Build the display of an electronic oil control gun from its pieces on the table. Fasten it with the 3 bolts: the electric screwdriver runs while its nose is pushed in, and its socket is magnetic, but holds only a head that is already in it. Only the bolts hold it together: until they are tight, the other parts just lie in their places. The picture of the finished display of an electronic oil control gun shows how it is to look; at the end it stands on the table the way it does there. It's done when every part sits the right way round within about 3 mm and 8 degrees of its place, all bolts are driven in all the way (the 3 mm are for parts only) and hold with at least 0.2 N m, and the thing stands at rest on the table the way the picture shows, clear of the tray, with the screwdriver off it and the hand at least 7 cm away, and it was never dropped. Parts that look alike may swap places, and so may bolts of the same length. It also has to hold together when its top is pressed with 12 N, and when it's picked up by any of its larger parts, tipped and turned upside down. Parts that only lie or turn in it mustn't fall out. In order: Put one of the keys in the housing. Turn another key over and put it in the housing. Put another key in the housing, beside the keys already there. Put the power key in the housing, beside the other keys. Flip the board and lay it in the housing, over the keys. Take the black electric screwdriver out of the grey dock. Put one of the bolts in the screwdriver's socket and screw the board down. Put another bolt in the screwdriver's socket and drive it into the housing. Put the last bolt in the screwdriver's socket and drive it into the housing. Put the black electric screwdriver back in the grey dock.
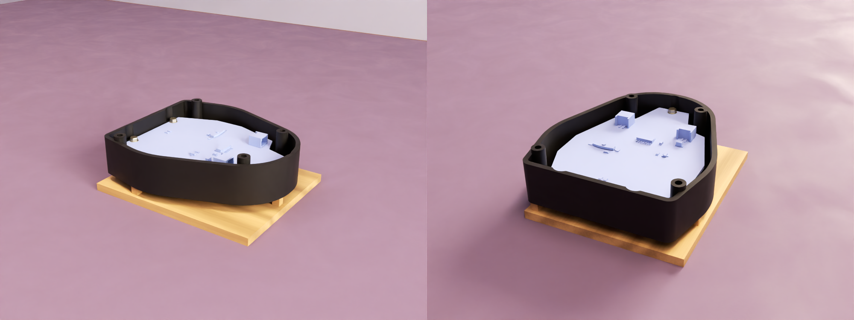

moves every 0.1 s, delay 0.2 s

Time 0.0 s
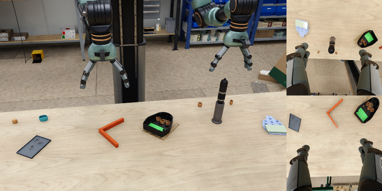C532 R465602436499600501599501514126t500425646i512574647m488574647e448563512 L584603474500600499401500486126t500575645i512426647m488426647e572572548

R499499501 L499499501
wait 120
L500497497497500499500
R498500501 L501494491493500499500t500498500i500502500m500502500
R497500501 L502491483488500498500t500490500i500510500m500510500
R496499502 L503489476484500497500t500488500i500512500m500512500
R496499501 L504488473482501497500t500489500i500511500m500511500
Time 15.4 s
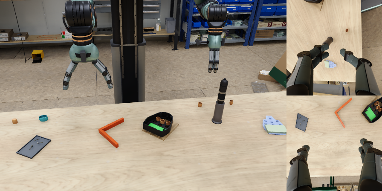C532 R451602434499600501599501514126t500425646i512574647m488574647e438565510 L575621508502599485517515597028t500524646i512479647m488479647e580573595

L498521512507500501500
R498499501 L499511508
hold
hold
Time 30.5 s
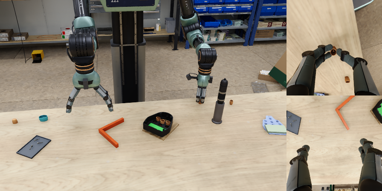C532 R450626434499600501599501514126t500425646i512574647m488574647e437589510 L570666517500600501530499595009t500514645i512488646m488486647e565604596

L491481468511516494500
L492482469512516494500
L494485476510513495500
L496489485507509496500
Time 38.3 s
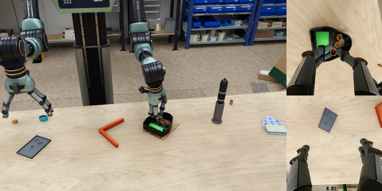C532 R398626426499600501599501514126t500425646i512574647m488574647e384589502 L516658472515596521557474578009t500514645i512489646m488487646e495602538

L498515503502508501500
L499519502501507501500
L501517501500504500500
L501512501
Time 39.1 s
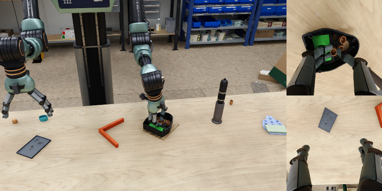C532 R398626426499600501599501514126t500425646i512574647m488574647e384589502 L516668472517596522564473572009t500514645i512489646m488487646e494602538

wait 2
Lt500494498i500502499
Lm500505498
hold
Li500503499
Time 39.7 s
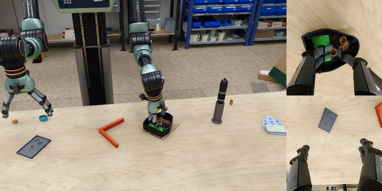C532 R398626426499600501599501514126t500425646i512574647m488574647e384589502 L516668472517596521564473572009t500514645i512488646m488487646e494602538

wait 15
Lt500495498
Lt500498499i500501499m500502499
Lt500501500i500499500m500499500
Lt500502500i500498500m500498500
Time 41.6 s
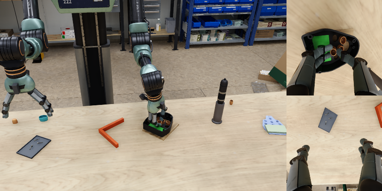C532 R398626426499600501599501514126t500425646i512574647m488574647e384589502 L516668472517596521564473572009t500513645i512488646m488486646e494602538

Lt500503500i500497500m500497500
Lt500503500i500497500m500497500
Lt500503500m500498500
Li500498500
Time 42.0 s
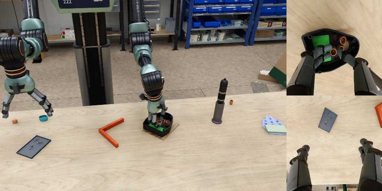C532 R398626426499600501599501514126t500425646i512574647m488574647e384589502 L516668472517596521564473572013t500516645i512486646m488484646e494602538

Li500498501
L501499502
L502500503
L503500504i500499500
L503499504
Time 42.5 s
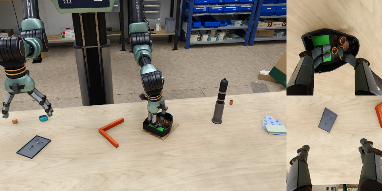C532 R398626426499600501599501514126t500425646i512574647m488574647e384589502 L516668473517596521564473572019t500519645i512483646m488482646e494602538

L501494503
L498490500
L497491499
hold
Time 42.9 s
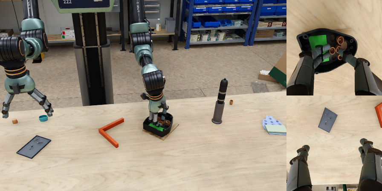C532 R398626426499600501599501514126t500425646i512574647m488574647e384589502 L518668474517596521564473572019t500519645i512482647m488482646e495602540

L500498500
hold
hold
hold
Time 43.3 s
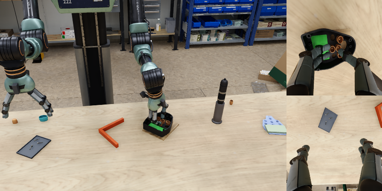C532 R398626426499600501599500514126t500425646i512574647m488574647e384589502 L517665473517596521564473572019t500519645i512482647m488482646e494602539

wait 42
R498500502500501500500
R493504507500503500500 L499498501
R486508514500506500500t500505500i500495500m500495500 L499496501
R477513521500510500500t500512500i500488500m500488500 L500495501
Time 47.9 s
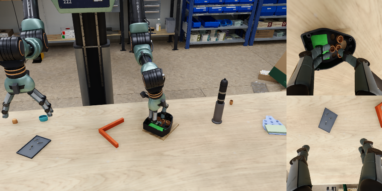C532 R397626427499600501599501513126t500425646i512574647m488574647e384589503 L517665473517596521564473572019t500519645i512482647m488482646e494602539

R470516527500513500500t500511500i500489500m500489500 L500495501
R468518532500515500500t500510499i500490499m500490499 L500495501
R469520534500515500500t500507499i500489499m500489499 L500494501
R470520533500515500500t500506500i500489500m500489500 L500493501
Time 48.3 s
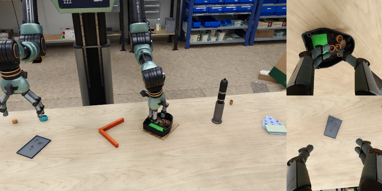C532 R387632436499600501600501497109t500436646i512562647m488562647e378596510 L517664473517596521564473572019t500519645i512482647m488482646e494602539

R471519532500515500500t500506500i500488500m500488500 L500493501
R471520531500515500500t500506500i500487500m500487500 L500493501
R471521531500515500500t500508500i500488500m500488500 L500493501
R470522532500515500500t500508500i500488500m500488500 L500492501
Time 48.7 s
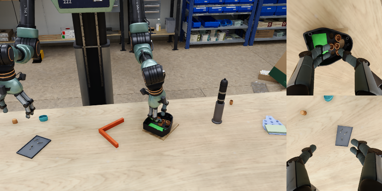C532 R374641450500600501597500474087t500444646i512548647m488548647e365604525 L517661473517596521564473572019t500519645i512482647m488482646e495602540

R470523533500515500500t500509500i500488500m500488500 L500492501
R469521533500515500500t500509500i500488500m500488500 L500493501
R467519533500515499500t500509500i500488500m500488500 L500494501
R469517531500514499500t500511500i500488500m500488500 L500495501
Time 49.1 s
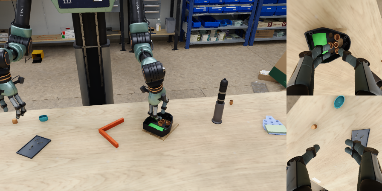C532 R361651464500600501588501453063t500454646i512534647m488534647e349606540 L517658473517596521564473572019t500519645i512482647m488482646e495602540

R472516528500513500500t500512500i500495500m500495500 L500496501
R478513521500510500500t500512500i500495500m500495500 L501497501
R486509513500506500500t500512500i500497500m500497500 L501497500
R493504507500503500500t500501500i500498500m500498500
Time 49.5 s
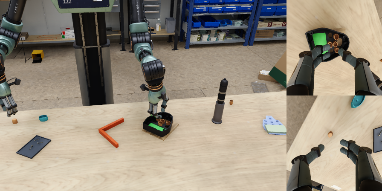C532 R348659477500600500577500436039t500467646i512523647m488523647e331600553 L517657473517596521564473572019t500519645i512482647m488482646e495602540

Rt500504499i500495499m500495499
Rt500504499i500495499m500495499
hold
Rt500503499
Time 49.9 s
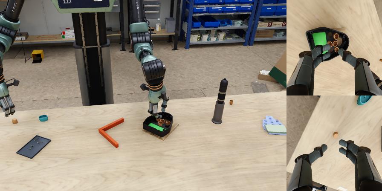C532 R346661479501600500574500433028t500474645i512519646m488519646e326597556 L517656473517596521564473572019t500519645i512482647m488482646e495602539

Rt500503499
Rt500501501i500504501m500504501
Rt500501501i500504501m500504501
hold
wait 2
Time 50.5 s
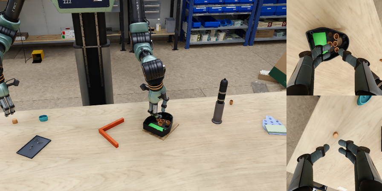C532 R346661479501600500574500433023t500479645i512519647m488519647e326597556 L517656473517596521564473572019t500519645i512482647m488482646e495602539

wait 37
R501501502500504500500
R503504503500510500500
R504507504500517500500
R505509504500523500500
R506510504500526500500
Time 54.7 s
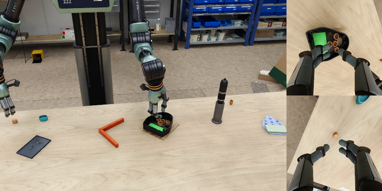C532 R346662479501600500570500428023t500479645i512520647m488520647e327598557 L517656473517596521564473572019t500519645i512482647m488482646e495602539

R506511504500526500500
R505510504500523500500
R503508504500517500500
R502507503500510500500
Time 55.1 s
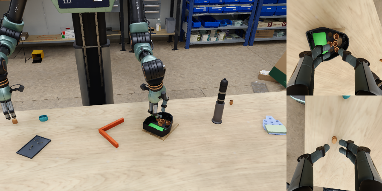C532 R348666481501600500539500408023t500479645i512520647m488520647e332600558 L517656473517596521564473572019t500519645i512482647m488482646e495602539

R501508502500505500500
R501508501
R500508500
R500505500
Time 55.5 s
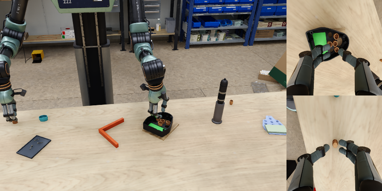C532 R349670482501600501522500402023t500479645i512520647m488520647e334601559 L517656473517596521564473572019t500519645i512482647m488482646e495602539

R500501500
hold
hold
hold
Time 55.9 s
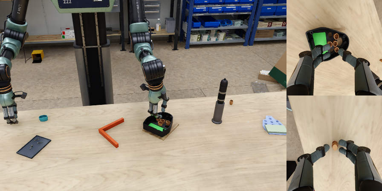C532 R349673481501600501522500402023t500479645i512520647m488520647e336602559 L517656473517596521564473572019t500519645i512482647m488482646e495602539

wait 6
Rt500504500i500495500m500495500
hold
Rt500504500i500495500m500495500
Rt500504500i500495500m500495500
Rt500504500i500495500m500495500
Rt500504500i500495500m500495500
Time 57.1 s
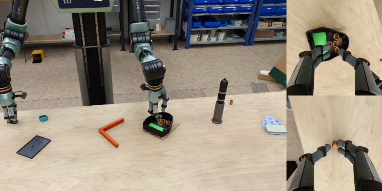C532 R349673482501600501522500402015t500483645i512515647m488515647e335602559 L517656473517596521564473572019t500519645i512482647m488482646e495602539

Rt500501500i500499500m500499500
Rt500504499i500497499m500497499
Rt500506498i500495498m500495498
hold
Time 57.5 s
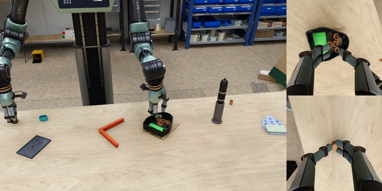C532 R349673482501600501522500402008t500486645i512511647m488511647e335602559 L517656473517596521564473572019t500519645i512482647m488482646e495602539

Rt500506498i500495498m500494498
Ri500495498
hold
hold
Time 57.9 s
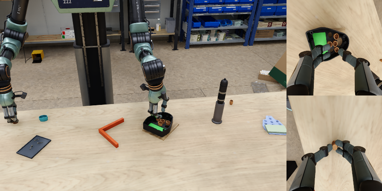C532 R349673482501600501522500402006t500488645i512510647m488511647e335602559 L517656473517596521564473572019t500519645i512482647m488482646e495602539

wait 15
R500497501 L499499501500500501500
R500489501 L497497501499500503500
R501480501500501500500 L494494501498500506500t500501500m500499500
R505473499501504498500 L490492502497500509500
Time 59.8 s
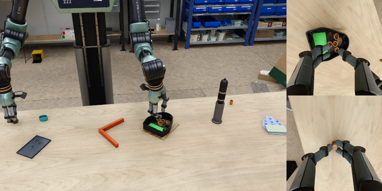C532 R349672482501600501522500402005t500488645i512510646m488510647e335602559 L517656473516596522564473572019t500519645i512482647m488482646e495602539

R511472497504508495500 L487490502496500512500i500499500
R518476495507514491500 L485490501495500515500
R524482495509519488500 L483490500495500517500
R526486496509521487500 L483490500495500518500
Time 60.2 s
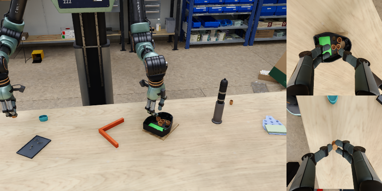C532 R352663481504600503516502401005t500488645i512510646m488510647e332600557 L513653473505598517567484572020t500519645i512482647m488482646e497603541

R527486497510522487500 L482489501495500518500t500501500m500499500
R527486497510521487500 L483489501494500518500
R527486496510521487500 L483489501494500518500
R527486495511521487500 L483489501495500517500
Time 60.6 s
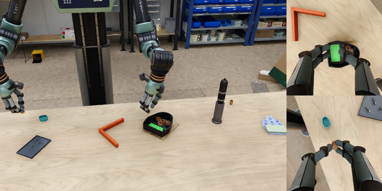C532 R363656479525596512487515402005t500488645i512510646m488510647e332600550 L504649473479597510568507573021t500520645i512481647m488481646e503603545

R528487495512521487500 L483488501495500518500i500499500
R528488494513520487500 L482488501494500518500
R527488495514518488500 L482489501494501518500t500501500i500499500m500499500
R527486495516517488500 L481489502495501518500
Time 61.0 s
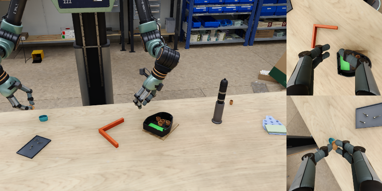C532 R376650477547587516463536414005t500488645i512510646m488510647e334601545 L496645473455589502563530571022t500520645i512481647m488481646e509603549

R528486495517517488500 L480489501495500518500i500499500
R528486495517517488500 L480490500494500517500
R528487496517516488500 L481491500494500517500
R528487497518515488500 L481490501495500518500
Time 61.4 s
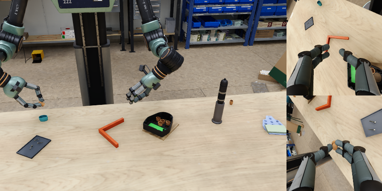C532 R388644474566573520451561437005t500488645i512510646m488510647e339602541 L488640473433574496553551567024t500521646i512480647m488480646e512603553

R527487498519514488500t500506497 L482488501495500518500t500501500m500499500
R527486497520513488500 L481487500494500518500
R527486496520511489500 L481488500494500518500
R529487496521510489500 L481489501495500518500
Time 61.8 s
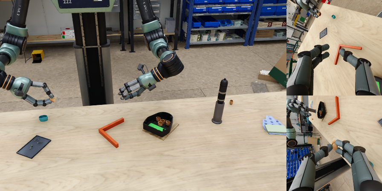C532 R401638472582554520453583469005t500488645i512510646m488510647e344604539 L479635472417555491538568563025t500521646i512479647m488480646e512604556

R530487496522510488500 L482490501495500518500t500501500i500499500
R530487496522509488500 L482490500494500517500
R530488496522507488500 L481489500494500517500
R529487496522507488500 L479490500495500516500
